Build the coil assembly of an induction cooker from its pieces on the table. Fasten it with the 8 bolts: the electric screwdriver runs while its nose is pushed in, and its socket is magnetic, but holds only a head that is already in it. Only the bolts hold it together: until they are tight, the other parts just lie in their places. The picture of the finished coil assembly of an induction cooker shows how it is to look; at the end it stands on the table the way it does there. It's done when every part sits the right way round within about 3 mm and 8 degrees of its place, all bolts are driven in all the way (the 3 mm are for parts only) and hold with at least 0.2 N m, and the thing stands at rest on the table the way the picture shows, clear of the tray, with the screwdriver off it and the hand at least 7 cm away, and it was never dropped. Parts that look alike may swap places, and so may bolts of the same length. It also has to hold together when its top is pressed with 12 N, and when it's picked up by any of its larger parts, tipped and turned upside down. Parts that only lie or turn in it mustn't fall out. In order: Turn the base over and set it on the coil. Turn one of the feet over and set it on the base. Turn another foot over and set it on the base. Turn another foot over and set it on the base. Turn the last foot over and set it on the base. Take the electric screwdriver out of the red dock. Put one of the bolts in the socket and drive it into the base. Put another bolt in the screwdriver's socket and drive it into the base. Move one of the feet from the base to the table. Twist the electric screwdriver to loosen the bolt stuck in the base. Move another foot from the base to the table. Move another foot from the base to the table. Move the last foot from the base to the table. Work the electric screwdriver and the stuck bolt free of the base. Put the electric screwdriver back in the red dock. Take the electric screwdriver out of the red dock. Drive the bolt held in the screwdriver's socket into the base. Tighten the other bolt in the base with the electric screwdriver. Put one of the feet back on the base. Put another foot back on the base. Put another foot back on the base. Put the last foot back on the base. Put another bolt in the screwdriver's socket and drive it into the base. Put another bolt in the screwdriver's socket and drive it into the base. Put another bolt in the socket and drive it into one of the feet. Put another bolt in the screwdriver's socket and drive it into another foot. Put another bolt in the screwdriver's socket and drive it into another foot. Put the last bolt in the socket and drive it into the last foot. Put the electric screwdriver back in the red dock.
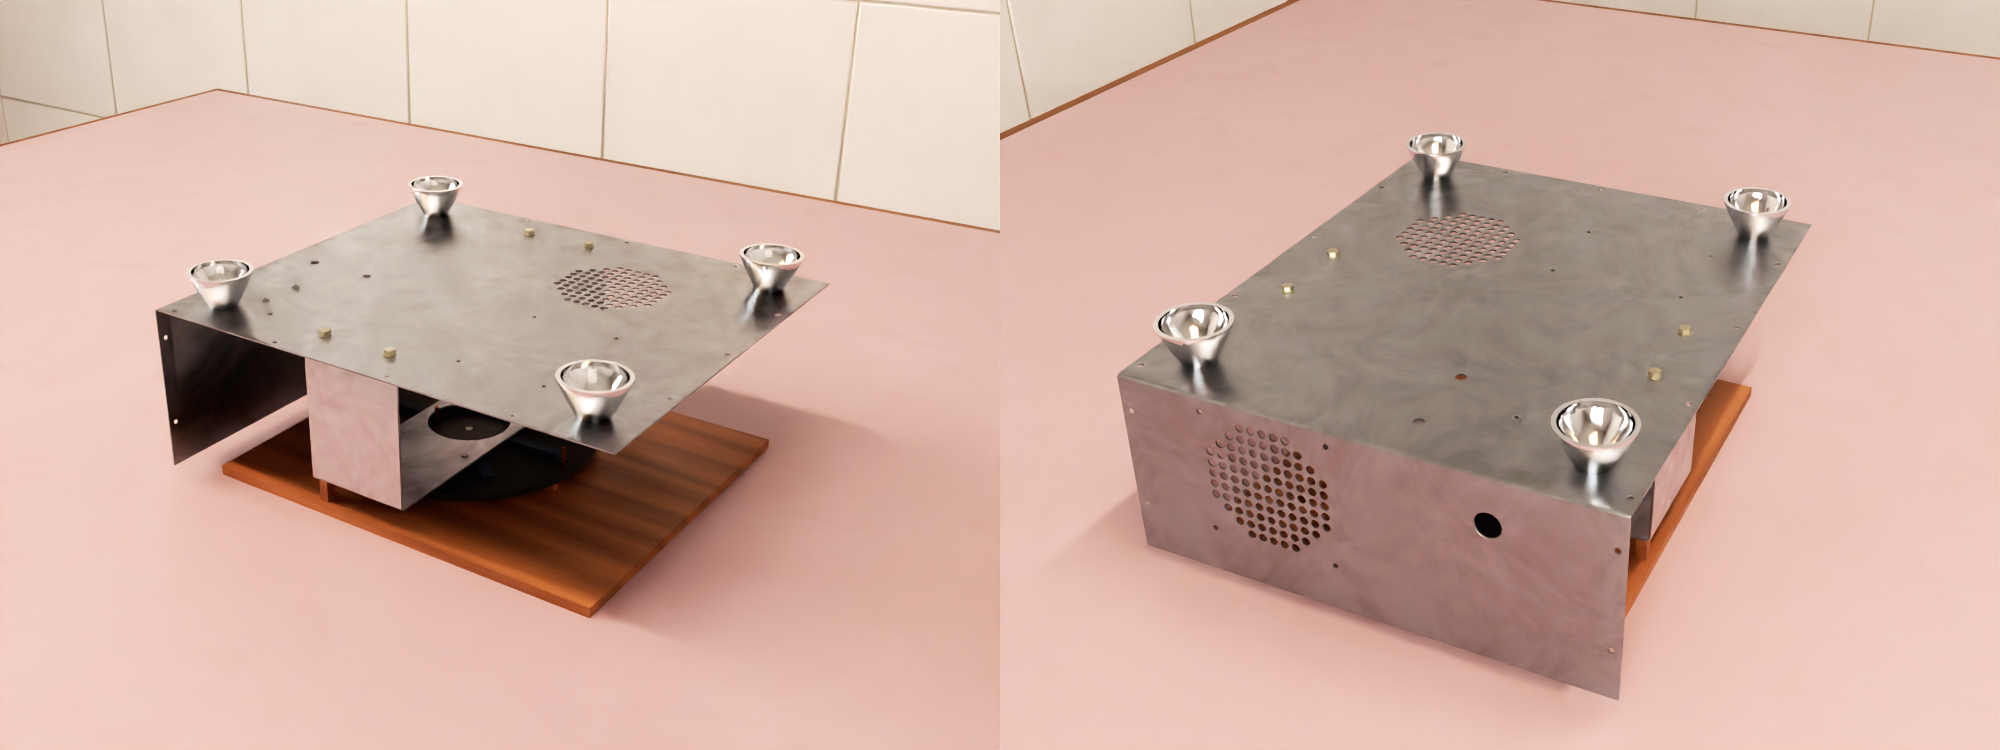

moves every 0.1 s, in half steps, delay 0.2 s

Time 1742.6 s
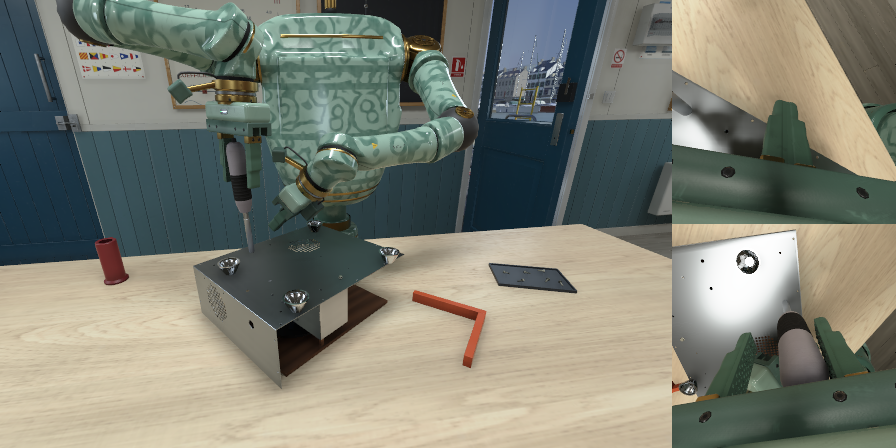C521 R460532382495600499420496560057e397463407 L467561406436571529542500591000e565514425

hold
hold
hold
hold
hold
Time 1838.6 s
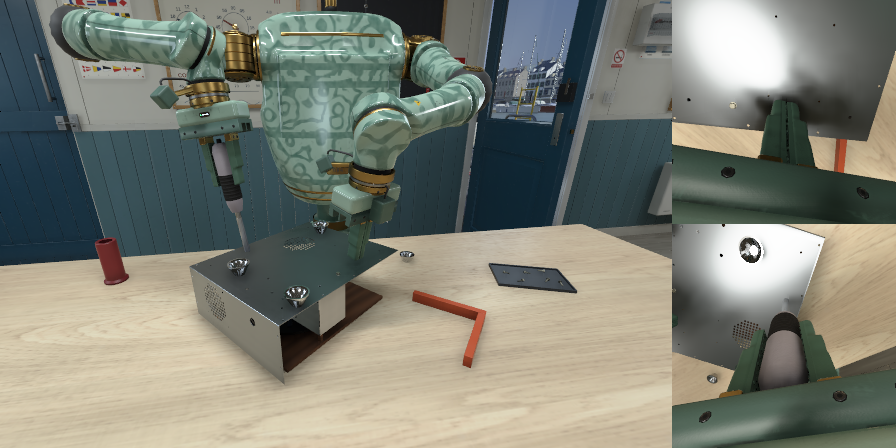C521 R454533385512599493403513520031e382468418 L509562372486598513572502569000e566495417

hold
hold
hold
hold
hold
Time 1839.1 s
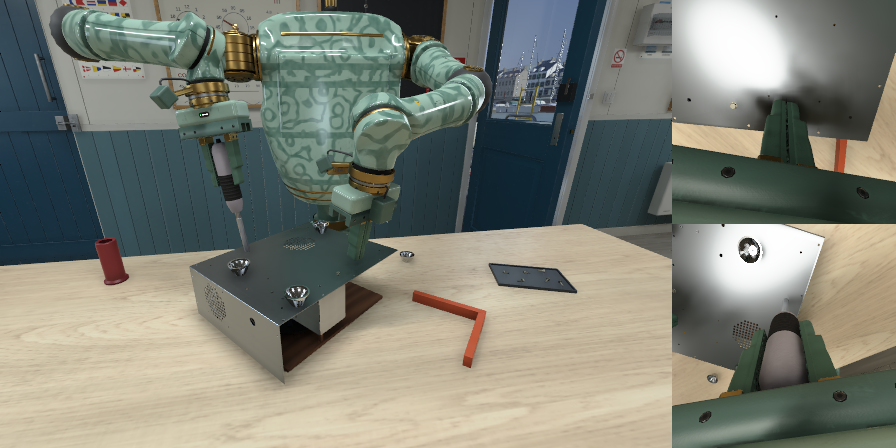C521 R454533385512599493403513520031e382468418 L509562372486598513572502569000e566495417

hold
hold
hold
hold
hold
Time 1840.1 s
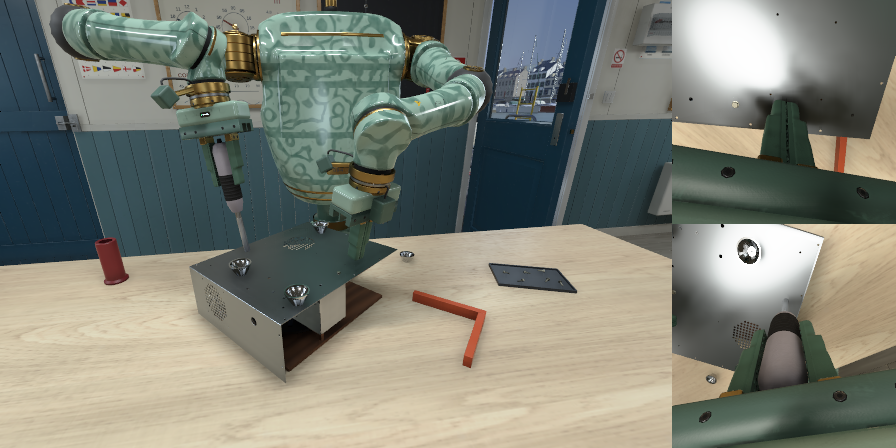C521 R454533385512599493403513520031e382468418 L509562372486598513572502569000e566495417

hold
hold
hold
hold
hold
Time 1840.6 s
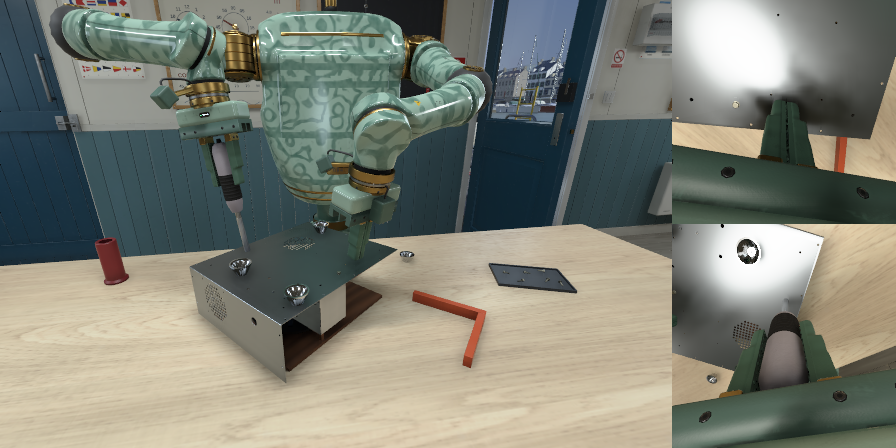C521 R454533385512599493403513520031e382468419 L509562372486598513572502569000e566495417

hold
hold
hold
hold
hold
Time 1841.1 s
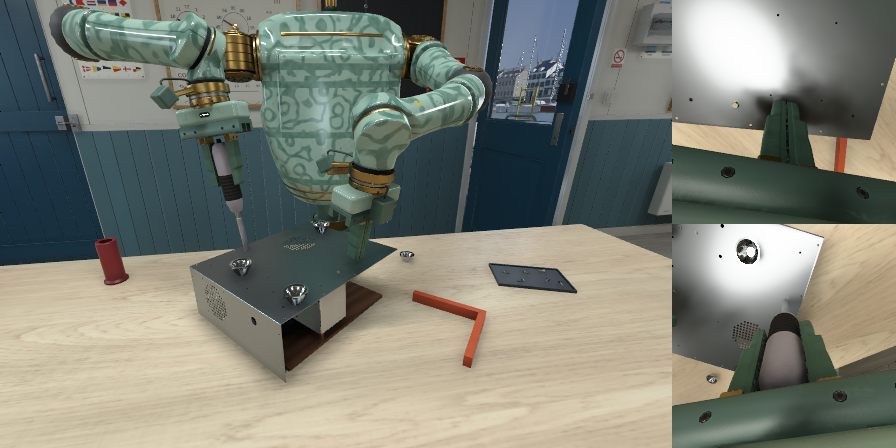C521 R454533385512599493403513520031e382468418 L509562372486598513572502569000e566495417

hold
hold
hold
hold
hold
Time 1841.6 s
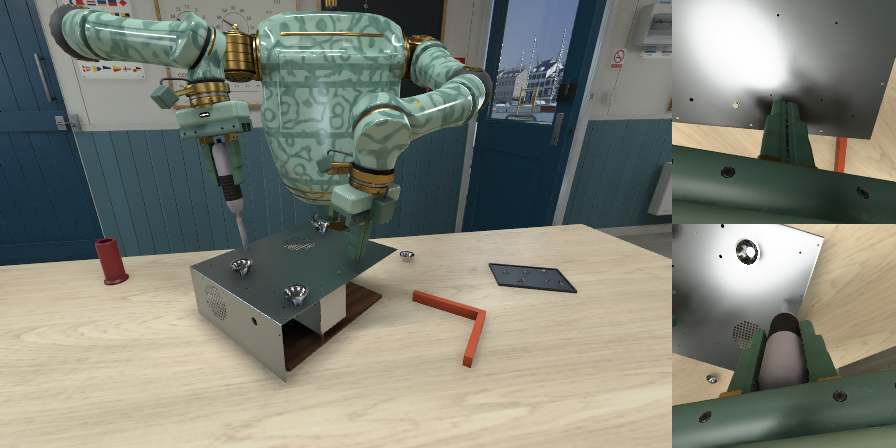C521 R454533385512599493403513520031e382468418 L509562372486598513572502569000e566495417

hold
hold
hold
hold
hold
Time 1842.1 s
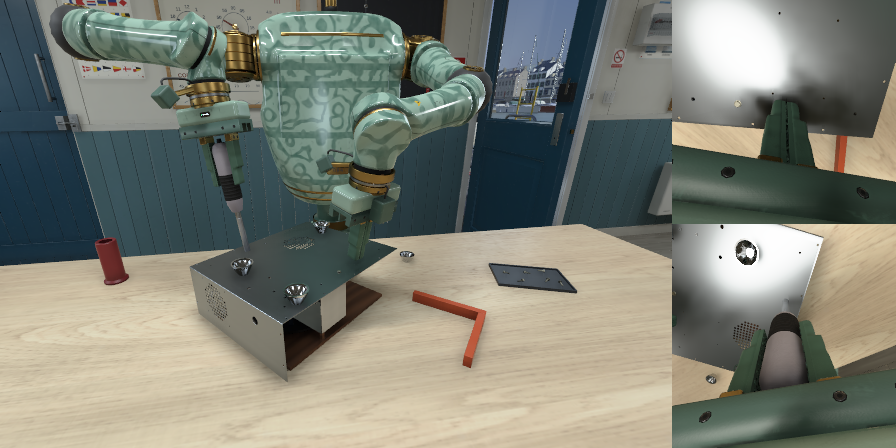C521 R454533385512599493403513520031e382467418 L509562372486598513572502569000e566495417

hold
hold
hold
hold
hold
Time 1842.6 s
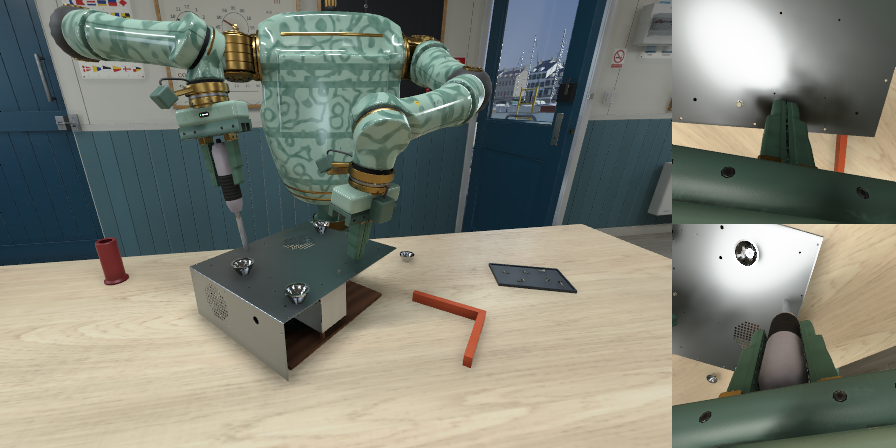C521 R454533385512599493403513520031e382468418 L509562372486598513572502569000e565495417

hold
hold
hold
hold
hold
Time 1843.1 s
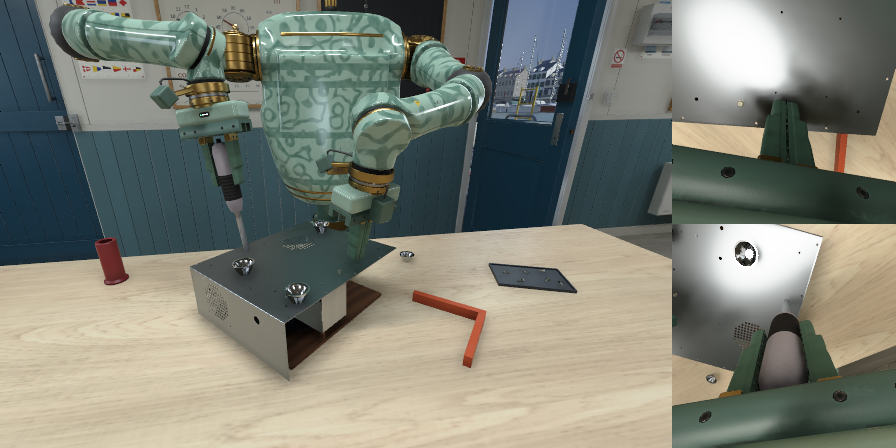C521 R454533385512599493403513520031e382468418 L509562372486598513572502569000e565495417

hold
hold
hold
hold
hold
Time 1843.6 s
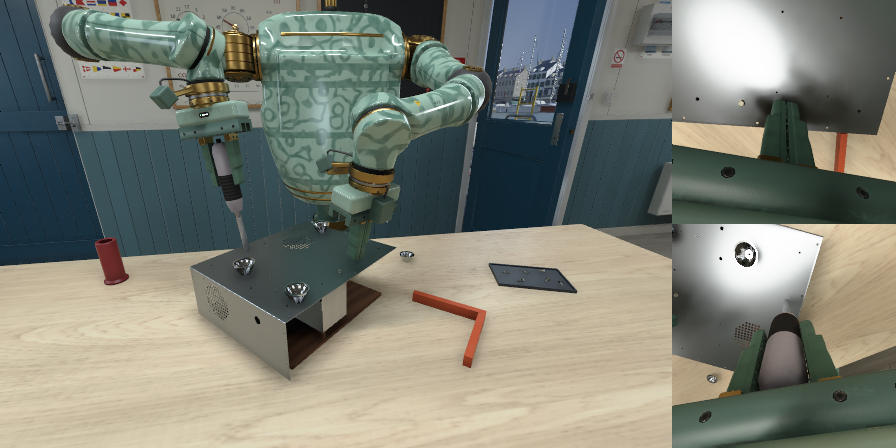C521 R454533385512599493403513520031e382468419 L509562372486598513572502569000e566495417

hold
hold
hold
hold
hold
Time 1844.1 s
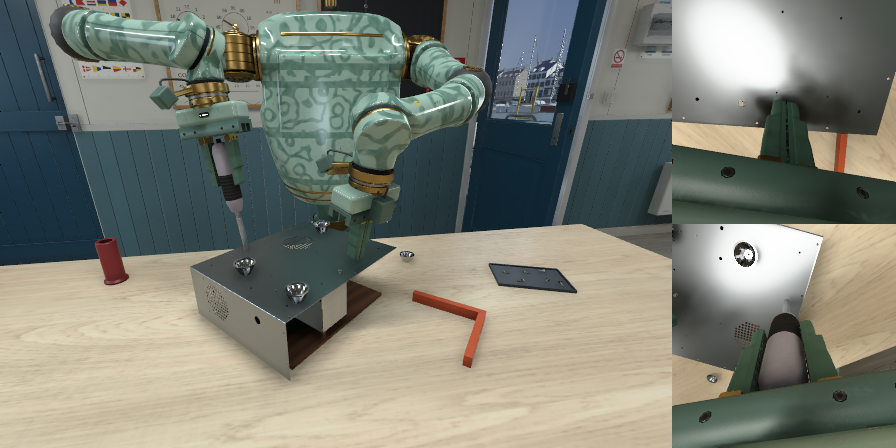C521 R454533385512599493403513520031e382468419 L509562372486598513572502569000e566495417

hold
hold
hold
hold
hold
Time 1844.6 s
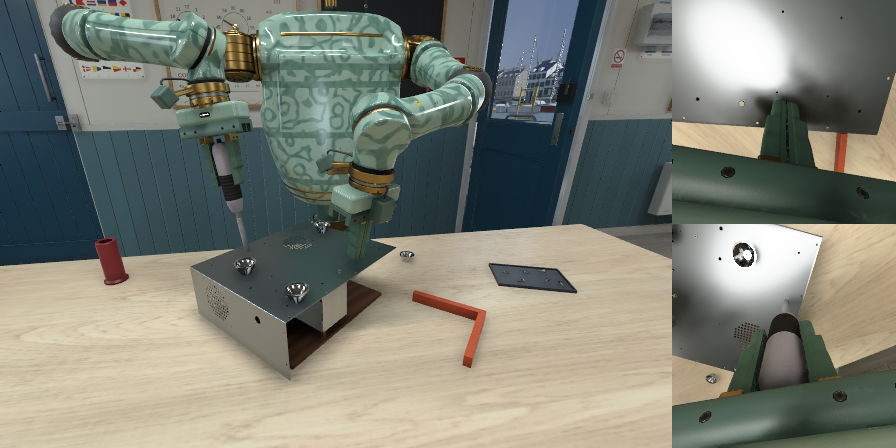C521 R454533385512599494403513520031e382467418 L509562372486598513572502569000e566495417

hold
hold
hold
hold
hold
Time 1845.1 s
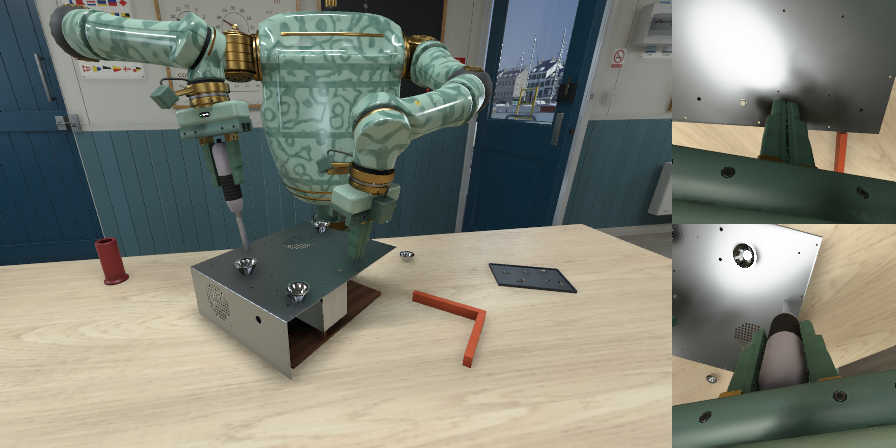C521 R454533385512599493403513520031e382468418 L509562372486598513572502569000e566495417

hold
hold
hold
hold
hold
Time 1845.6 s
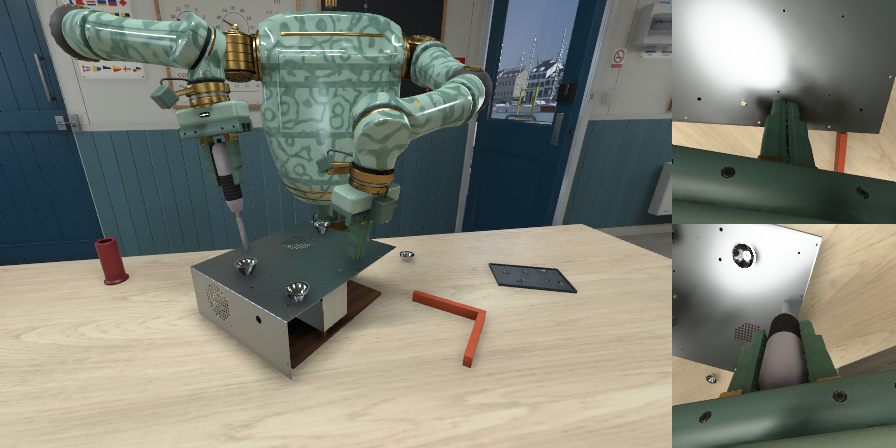C521 R454533385512599494403513520031e382468418 L509562372486598513572502569000e566495417

hold
hold
hold
hold
hold
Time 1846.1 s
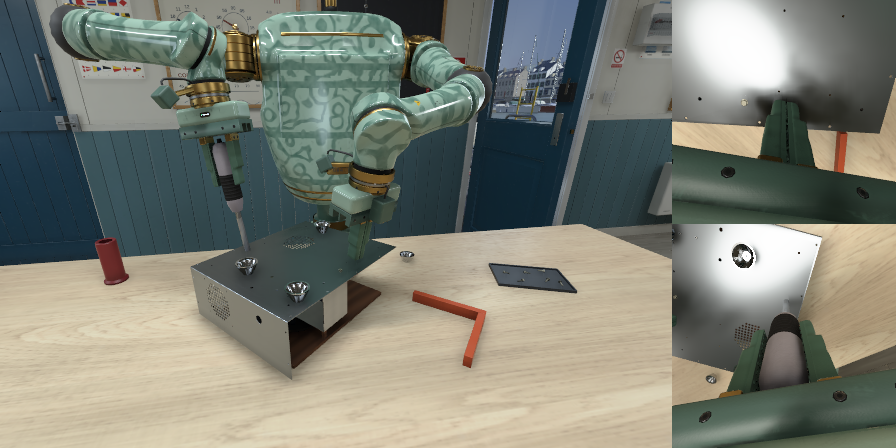C521 R454533385512599493403513520031e382468418 L509562372486598513572502569000e566495417

hold
hold
hold
hold
hold
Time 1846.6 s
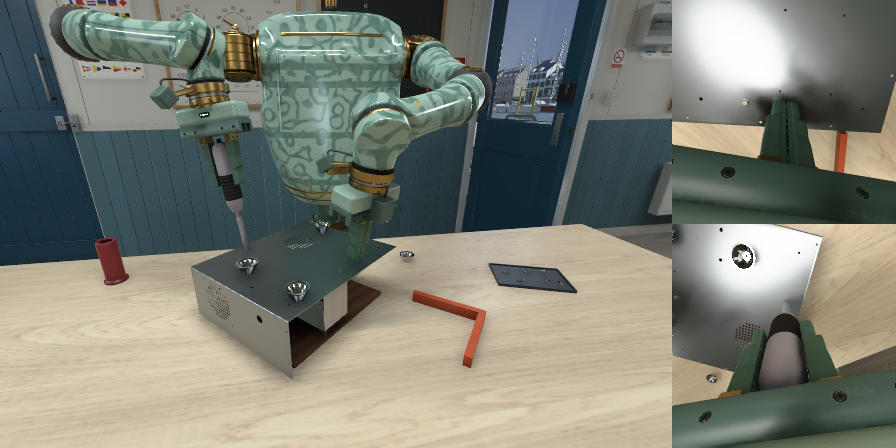C521 R454533385512599493403514520031e382468419 L509562372486598513572502569000e566495417

hold
hold
hold
hold
hold
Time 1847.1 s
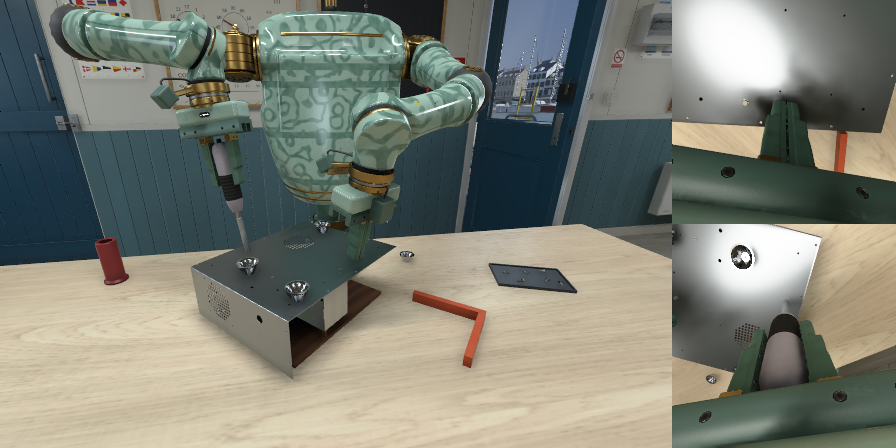C521 R454533385512599493403514520031e382468418 L509562372486598513572502569000e566495417

hold
hold
hold
hold
hold
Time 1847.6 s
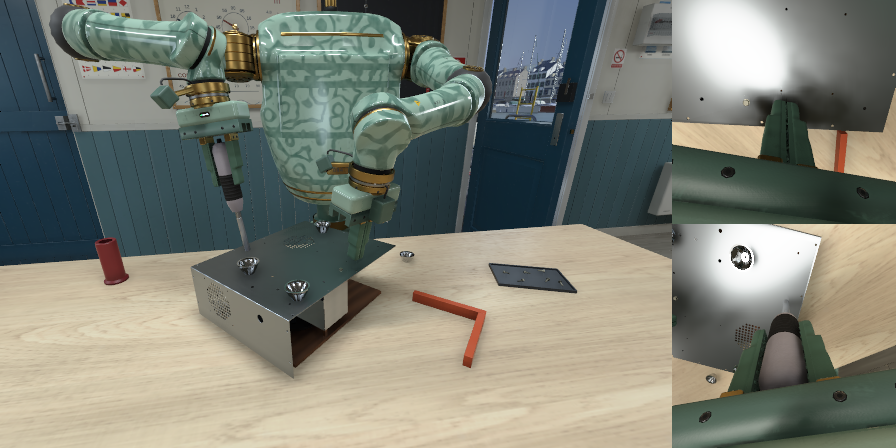C521 R454533385512599494403513520031e382468418 L509562372486598513572502569000e566495417

hold
hold
hold
hold
hold
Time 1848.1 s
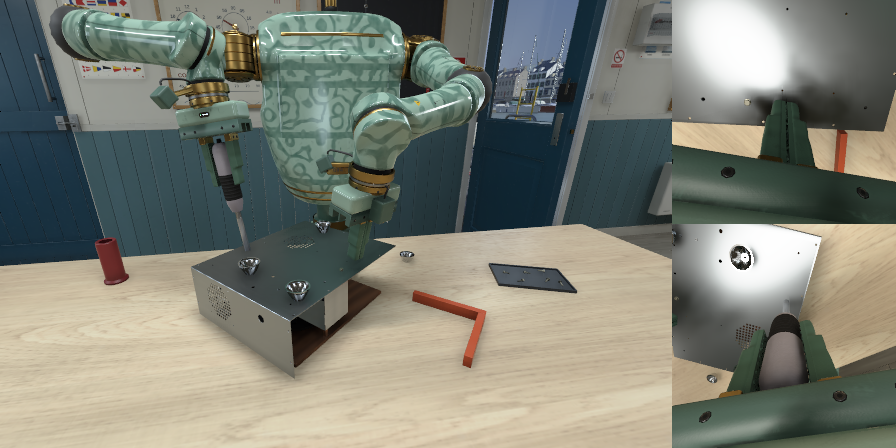C521 R454533385512599493403513520031e382467418 L509562372486598513572502569000e566495417

hold
hold
hold
hold
hold
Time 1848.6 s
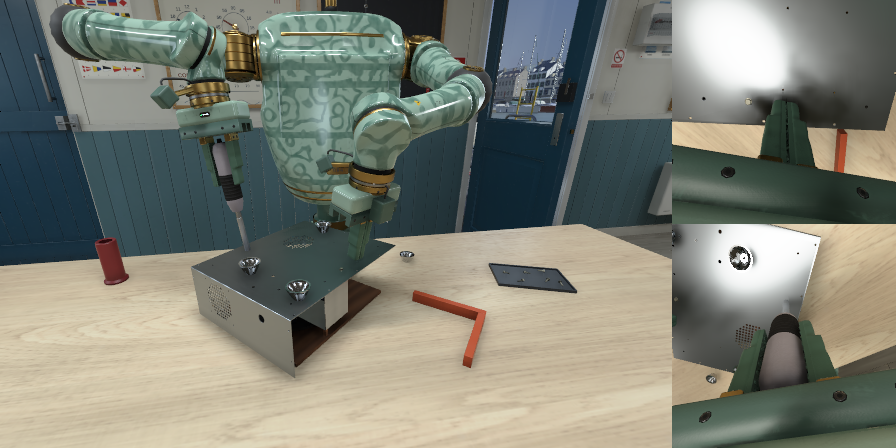C521 R454533385512599494403513520031e382468418 L509562372486598513572502569000e566495417

hold
hold
hold
hold
hold
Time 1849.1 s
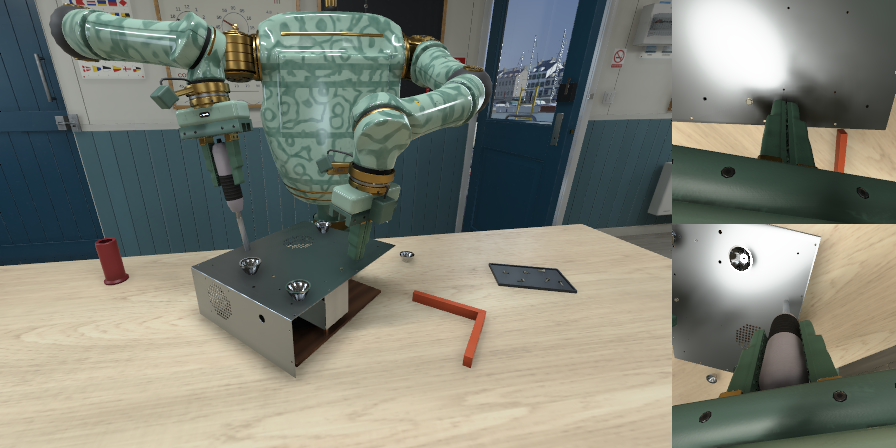C521 R454533385512599493403513520031e382468419 L509562372486598513572502569000e565495417

hold
hold
hold
hold
hold
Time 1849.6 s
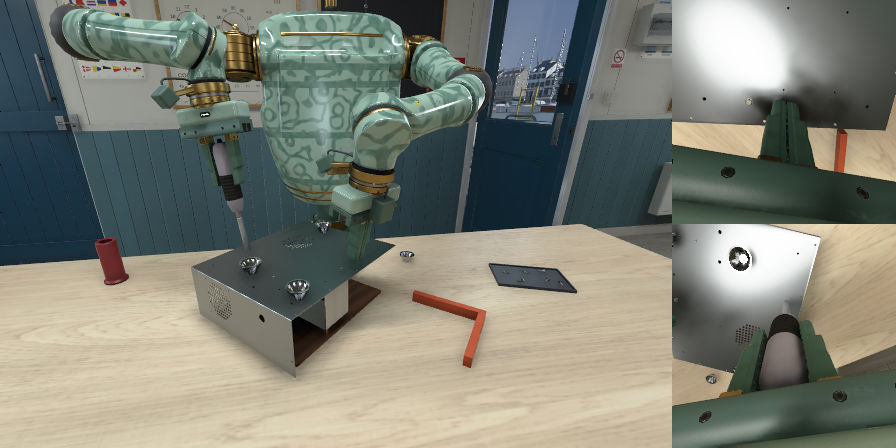C521 R454533385512599494403513520031e382468418 L509562372486598513572502569000e566495417

hold
hold
hold
hold
hold
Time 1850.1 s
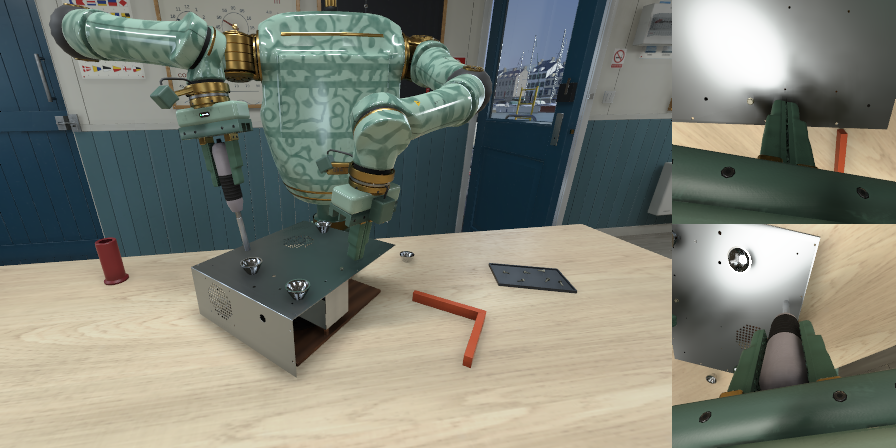C521 R454533385512599494403513520030e382468418 L509562372486598513572502569000e566495417

hold
hold
hold
hold
hold
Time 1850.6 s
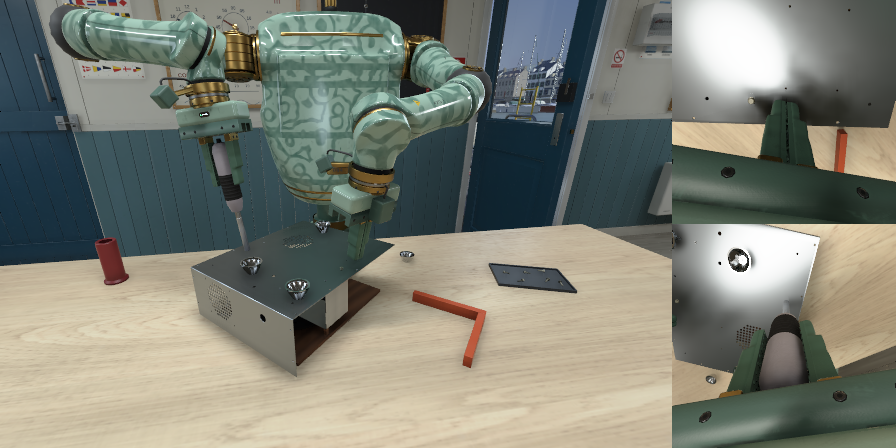C521 R454533385512599493403513520031e382467418 L509562372486598513572502569000e565495417

hold
hold
hold
hold
hold
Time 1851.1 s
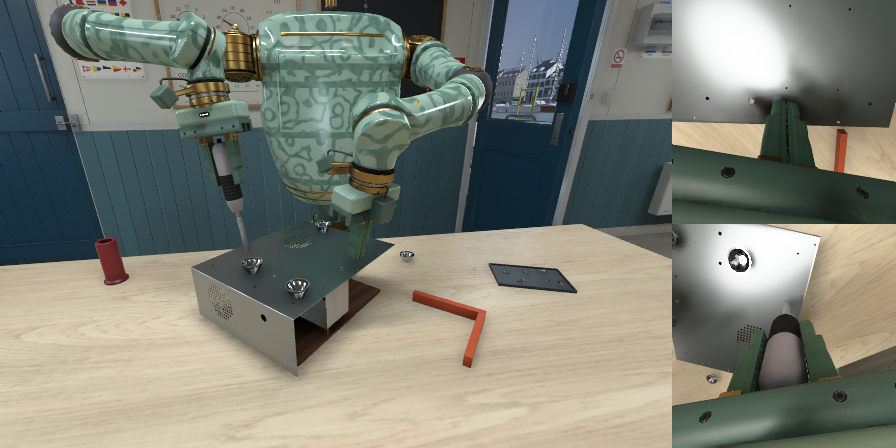C521 R454533385512599493403513520030e382468419 L509562372486598513572502569000e566495417

hold
hold
hold
hold
hold
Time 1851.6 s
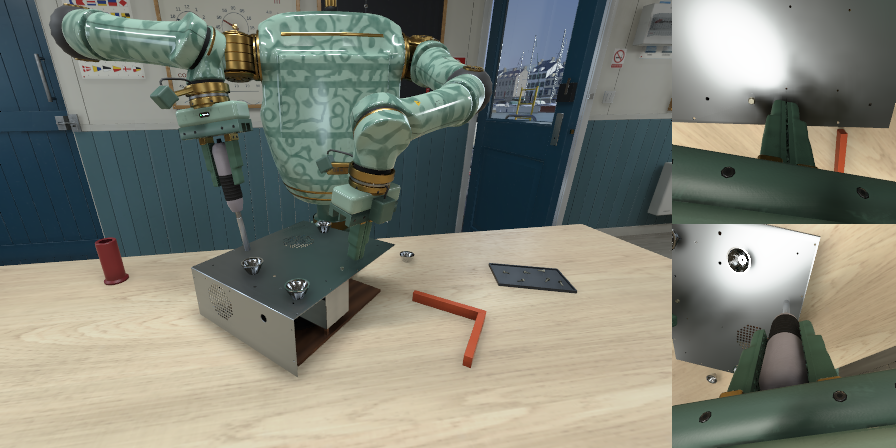C521 R454533385512599493403513520031e382467418 L509562372486598513572502569000e566495417

hold
hold
hold
hold
hold
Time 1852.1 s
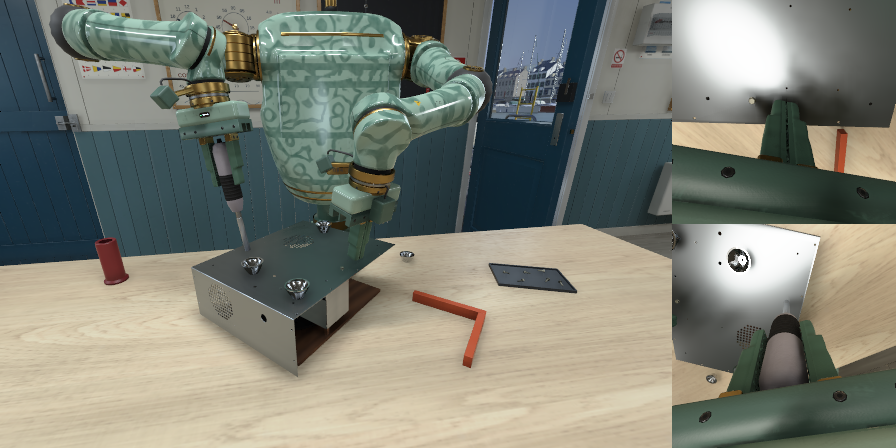C521 R454533385512599493403513520031e382467418 L509562372486598513572502569000e566495417

hold
hold
R504498500
hold
hold
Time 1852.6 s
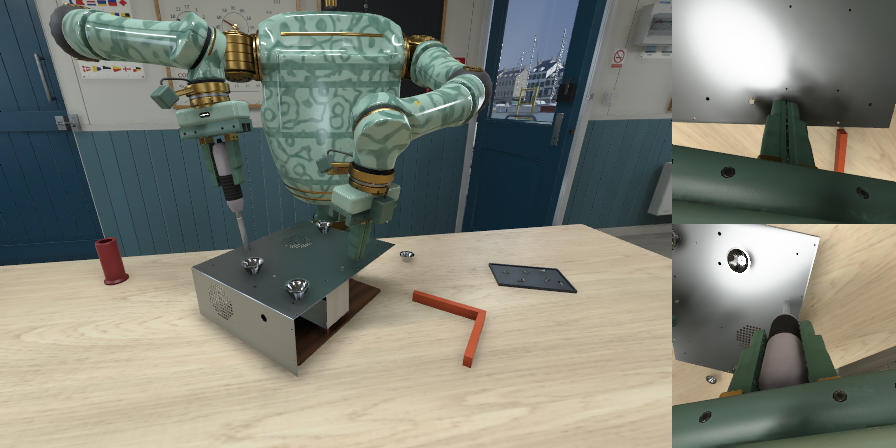C521 R454533385512599493403513520031e382468418 L509562372486598513572502569000e566495417

hold
hold
hold
hold
hold
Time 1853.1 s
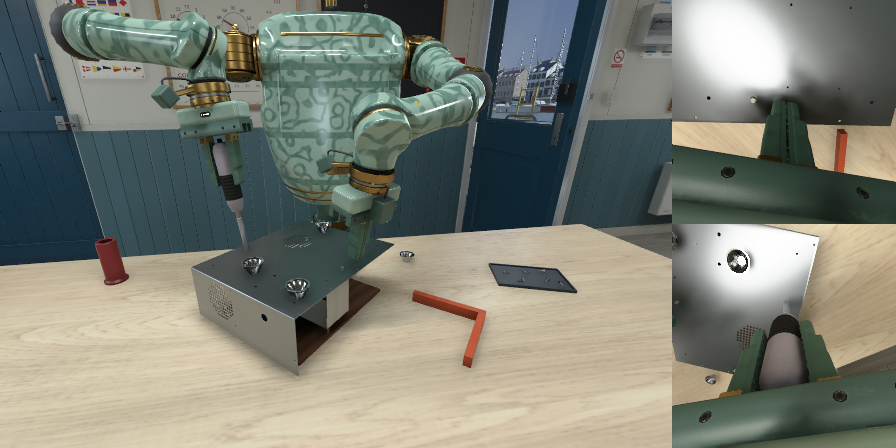C521 R454533385512599493403513520031e382467418 L509562372486598513572501569000e566495417

hold
R504500500
hold
hold
hold
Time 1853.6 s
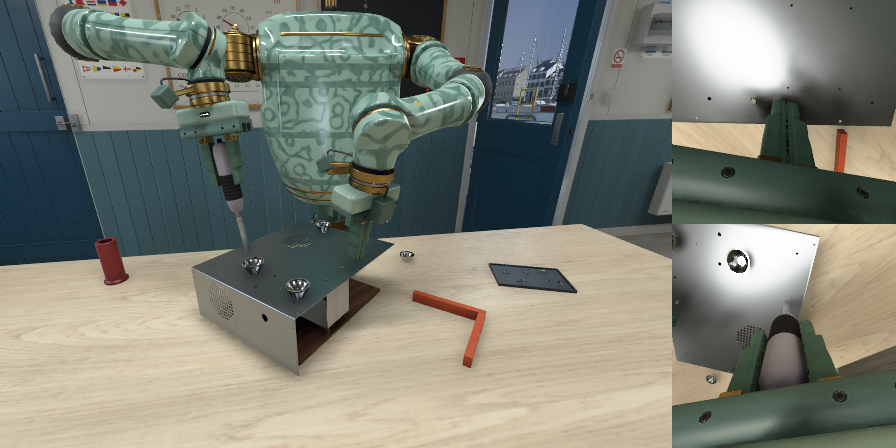C521 R454533385512599493403513520031e382467418 L509562372486598513572502569000e566495417

hold
hold
hold
hold
R503498501
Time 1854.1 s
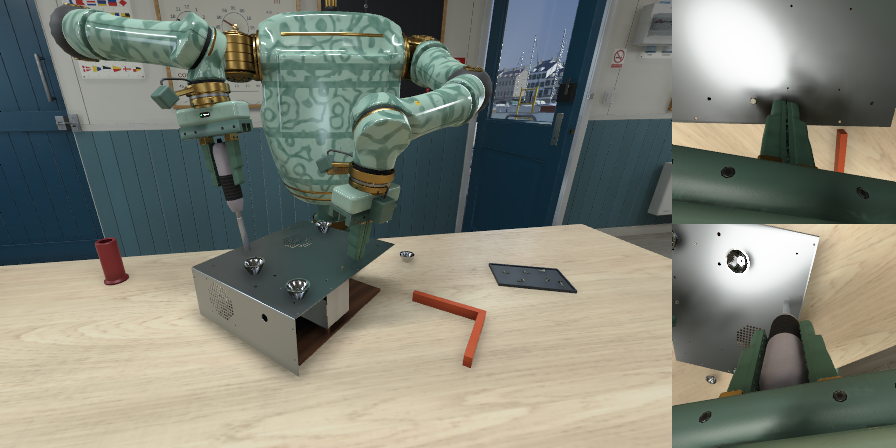C521 R454533385512599494403513520031e382467418 L509562372486598513572501569000e566495417

hold
hold
hold
hold
hold
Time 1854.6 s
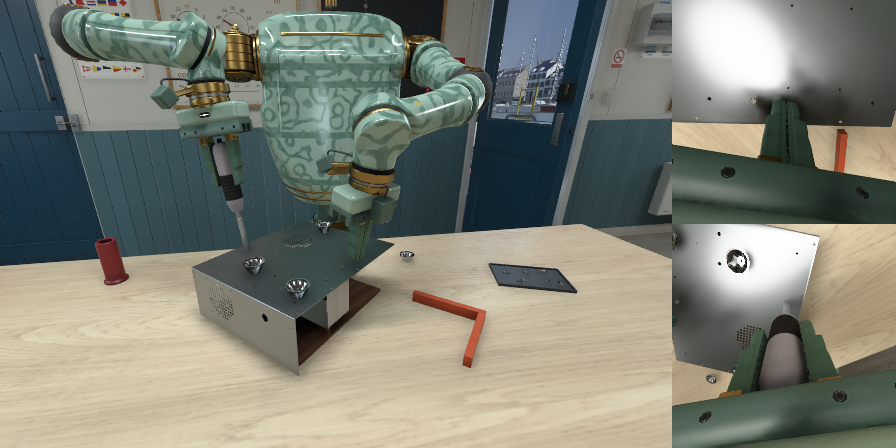C521 R454533385511599493403512520031e382467418 L509562372486598513572501569000e566495417

hold
R504500500
R504498500
hold
hold
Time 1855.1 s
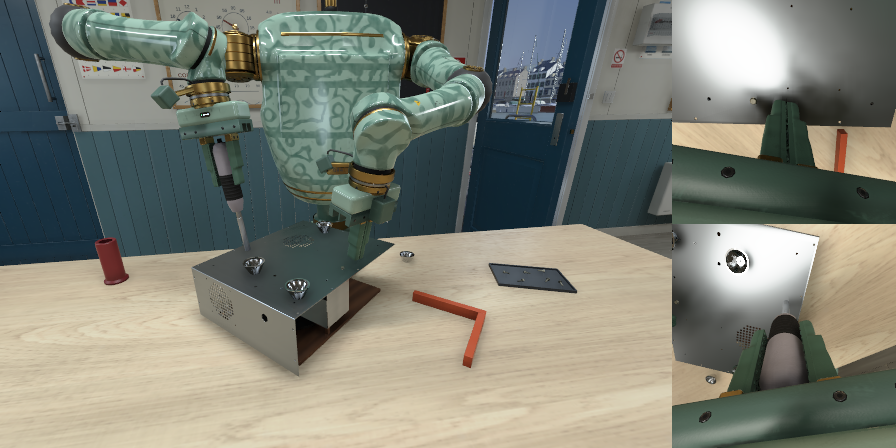C521 R454533385511599493403512520031e382467418 L509562372486598513572502569000e566495417

hold
hold
hold
hold
hold
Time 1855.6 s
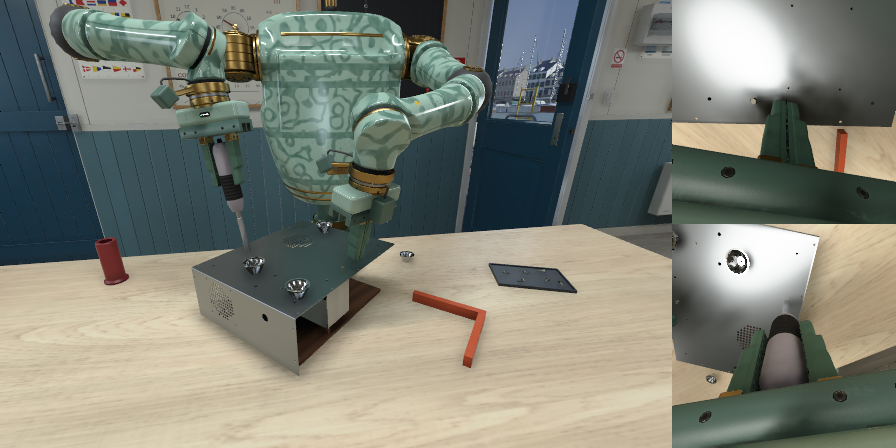C521 R454533385512599493403513520031e382468418 L509562372486598513572501569000e566495417

hold
hold
hold
hold
hold
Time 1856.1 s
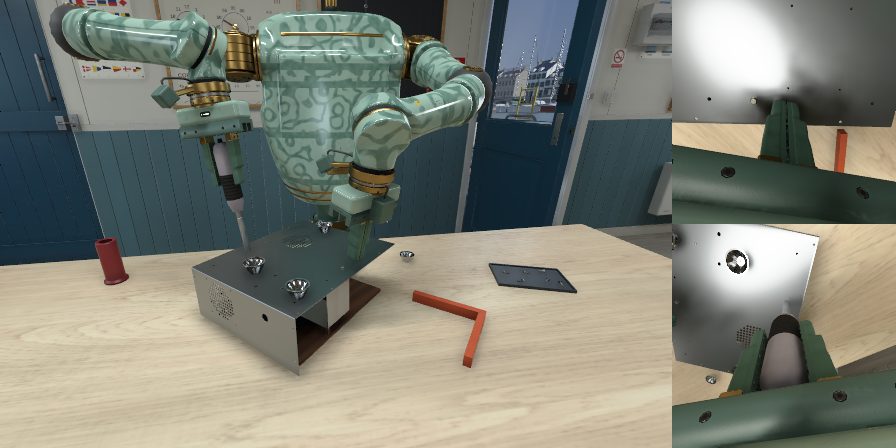C521 R454533385512599493403513520031e382468418 L509562372486598513572502569000e566495417

hold
hold
hold
hold
hold
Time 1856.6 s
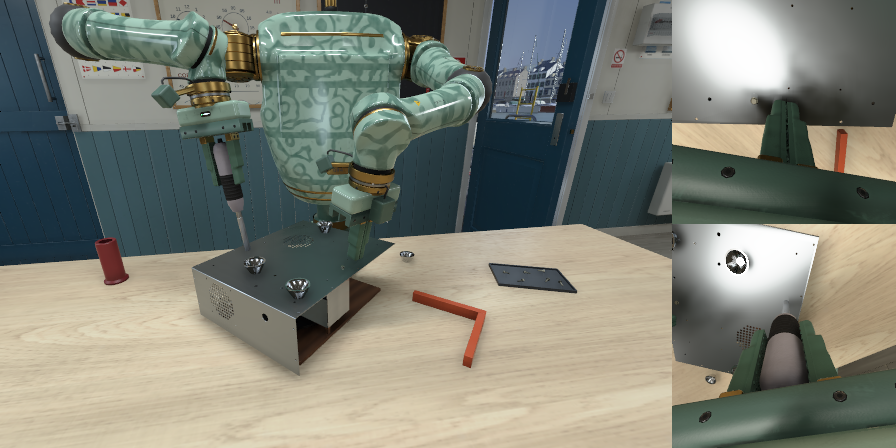C521 R454533385511599493403512520031e382467418 L509562372486598513572502569000e566495417

R504502500
R504500500
hold
R502500499
hold
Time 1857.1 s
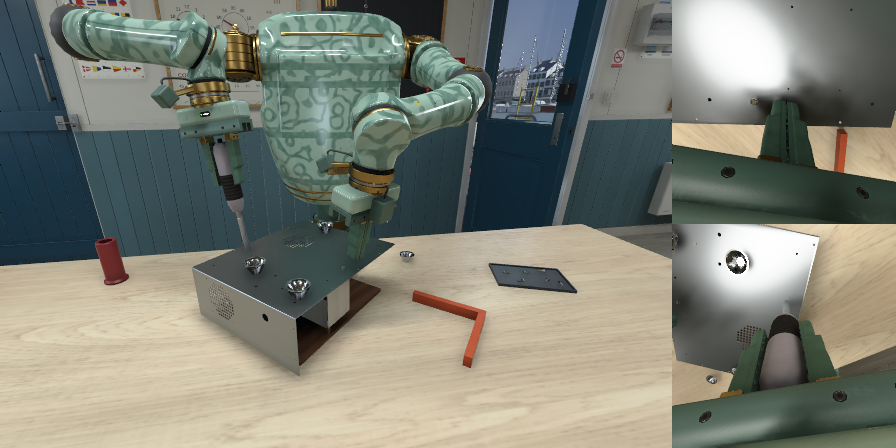C521 R454533385512599493403513520031e382468418 L509562372486598513572502569000e566495417

hold
hold
hold
hold
hold
